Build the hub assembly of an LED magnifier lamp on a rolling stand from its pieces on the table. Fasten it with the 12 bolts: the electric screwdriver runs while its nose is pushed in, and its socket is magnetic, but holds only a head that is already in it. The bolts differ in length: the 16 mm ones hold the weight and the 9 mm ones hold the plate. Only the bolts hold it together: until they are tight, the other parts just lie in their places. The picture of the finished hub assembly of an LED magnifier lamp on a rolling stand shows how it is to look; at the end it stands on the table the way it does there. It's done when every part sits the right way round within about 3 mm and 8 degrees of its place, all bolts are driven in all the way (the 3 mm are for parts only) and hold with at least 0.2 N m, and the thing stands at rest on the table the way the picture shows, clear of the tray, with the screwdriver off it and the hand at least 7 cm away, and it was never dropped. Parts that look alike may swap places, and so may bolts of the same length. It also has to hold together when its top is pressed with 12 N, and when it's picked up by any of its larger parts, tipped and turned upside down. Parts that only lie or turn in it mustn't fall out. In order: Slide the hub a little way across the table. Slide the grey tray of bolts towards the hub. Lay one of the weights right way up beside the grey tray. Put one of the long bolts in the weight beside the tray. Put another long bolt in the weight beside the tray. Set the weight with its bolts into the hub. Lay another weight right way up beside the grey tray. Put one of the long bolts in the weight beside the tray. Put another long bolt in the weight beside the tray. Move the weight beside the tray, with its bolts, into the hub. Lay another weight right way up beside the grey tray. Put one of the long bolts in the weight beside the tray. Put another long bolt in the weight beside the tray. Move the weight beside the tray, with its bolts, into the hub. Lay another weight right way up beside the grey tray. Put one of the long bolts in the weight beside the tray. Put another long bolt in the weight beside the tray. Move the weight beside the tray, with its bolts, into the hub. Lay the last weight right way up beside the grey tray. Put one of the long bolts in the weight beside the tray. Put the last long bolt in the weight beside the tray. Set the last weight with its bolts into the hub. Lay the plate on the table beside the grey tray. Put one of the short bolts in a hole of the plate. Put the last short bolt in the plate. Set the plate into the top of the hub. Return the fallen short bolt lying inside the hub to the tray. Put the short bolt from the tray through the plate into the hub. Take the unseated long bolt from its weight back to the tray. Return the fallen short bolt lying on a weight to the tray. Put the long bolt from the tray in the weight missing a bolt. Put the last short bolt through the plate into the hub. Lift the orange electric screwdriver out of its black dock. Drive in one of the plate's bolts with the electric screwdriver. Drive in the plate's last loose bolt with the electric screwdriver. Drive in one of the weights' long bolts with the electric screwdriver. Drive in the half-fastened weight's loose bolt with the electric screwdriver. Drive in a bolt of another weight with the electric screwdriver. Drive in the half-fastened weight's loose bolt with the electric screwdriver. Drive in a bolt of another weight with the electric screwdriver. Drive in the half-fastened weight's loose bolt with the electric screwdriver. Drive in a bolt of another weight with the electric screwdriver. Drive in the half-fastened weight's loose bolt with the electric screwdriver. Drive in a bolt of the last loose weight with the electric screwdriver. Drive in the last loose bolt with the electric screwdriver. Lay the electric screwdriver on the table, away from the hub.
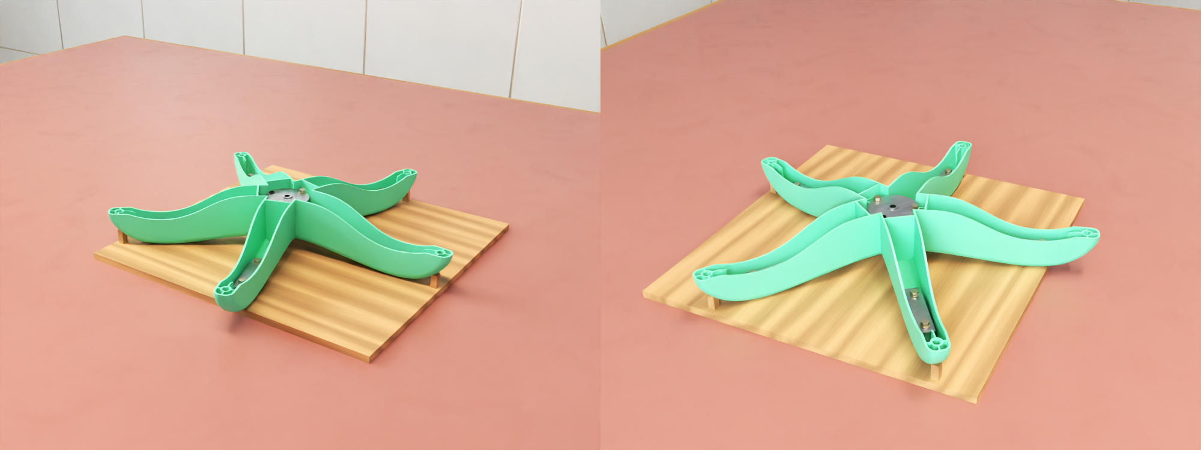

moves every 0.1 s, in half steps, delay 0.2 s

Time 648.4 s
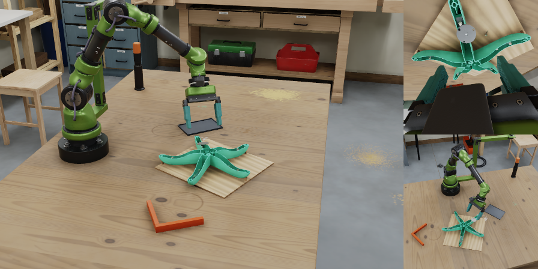C526 R502680624511588453597501524094e435584634

R509504482
R502502497
hold
hold
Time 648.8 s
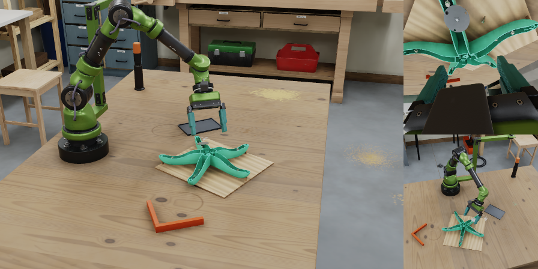C526 R505681619512585448597500524094e437586634

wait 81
R500500500500500500497
R499502502498506499500
R497504505494514498500
R495504511489520498500
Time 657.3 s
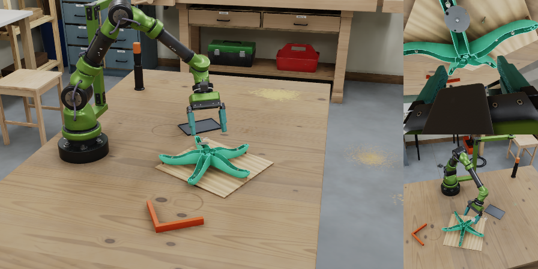C526 R504682619512585448597500522094e437586634

R494504513486526496497
R492506512485530497500
R491508513485530497497
R490508515483530496500
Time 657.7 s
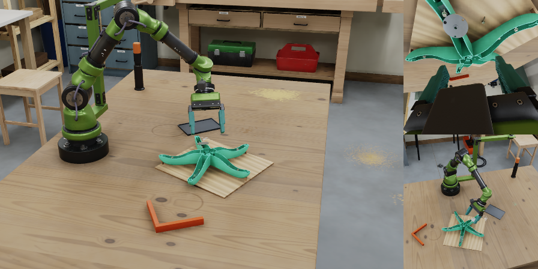C526 R503682621505580440600499507088e441588637

R492506516483530496497
R492506516485532497500
R492508516486532496497
R490508515486530496500
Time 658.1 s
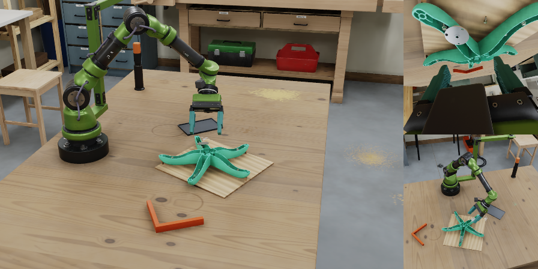C526 R501684624491572431599496483082e447594643

R490506515485530497497
R492506516485530497500
R492508516485528497497
R493506514488524497500
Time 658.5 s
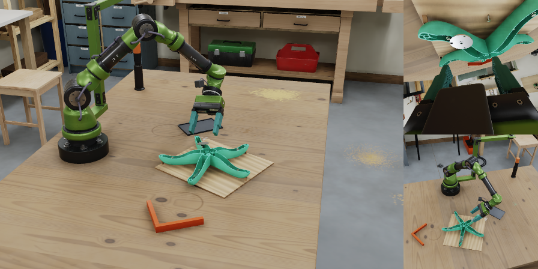C526 R499685628476565427592490461076e453600649

R494504513489520498497
R494504508494512498500
R499502502498504499497
R500500500
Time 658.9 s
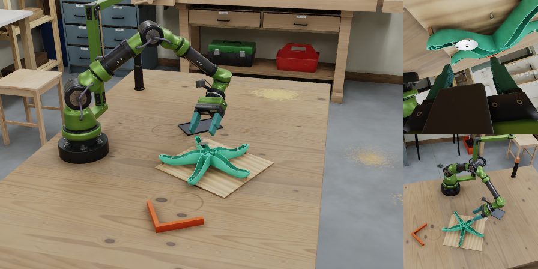C526 R498687631465559427584484447070e457607653

R500500500500500500497
Re493502524
R500500500500500500497
hold
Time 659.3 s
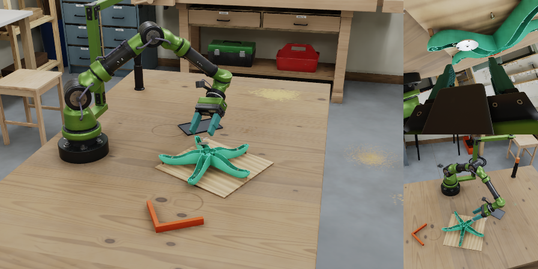C526 R497687631465559427583484447064e457608656

R500500500500500500497
R500500500
hold
hold
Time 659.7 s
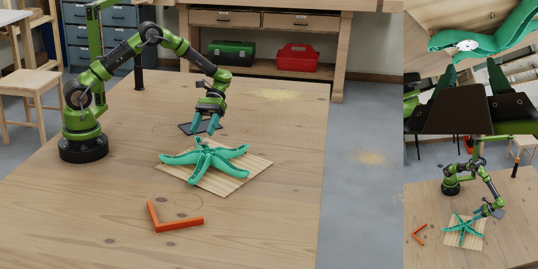C526 R497687631465559427583484447058e456608657

hold
hold
R500500500500500500503
hold
hold
R500500500500500500497
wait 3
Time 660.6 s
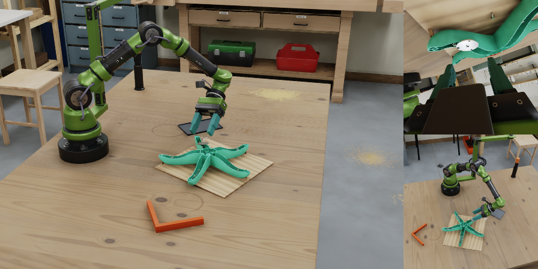C526 R497687631465559427583484447061e456608657

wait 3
R500500500500500500503
hold
hold
R500500500500500500497
hold
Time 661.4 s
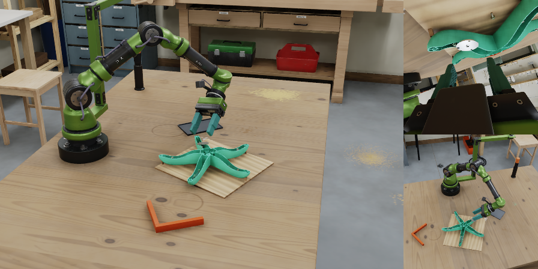C526 R497687631465559427583484447061e456608657

hold
R500500500500500500508
hold
hold
hold
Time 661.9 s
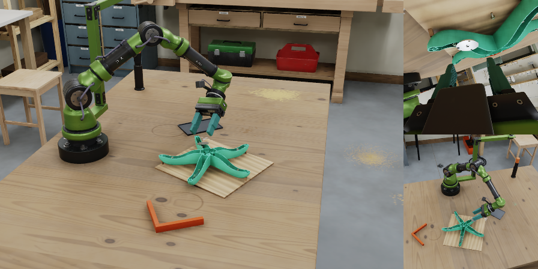C526 R497687631465559427583484447059e456608657

R500500500500500500497
hold
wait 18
R501508498500500500496
R502522494
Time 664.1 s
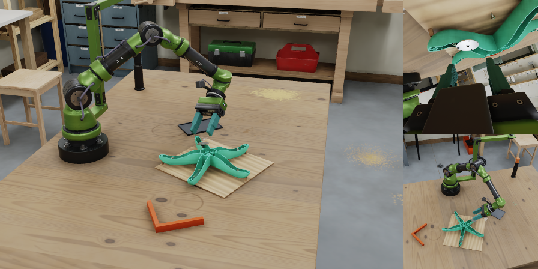C526 R497687631465559427583484447056e456608657

R502530494500500500496
R502526494
R501518496498500499495
R499512497
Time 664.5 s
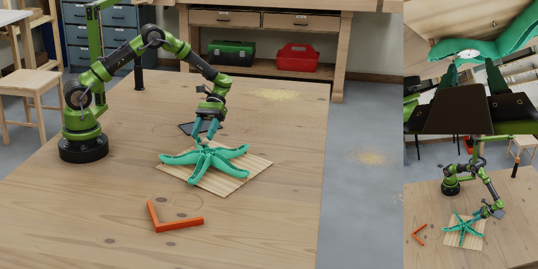C526 R498692630465558427583484447052e458610657

R501508498500500500500
R501504498502500501506
R500502500500500500496
hold
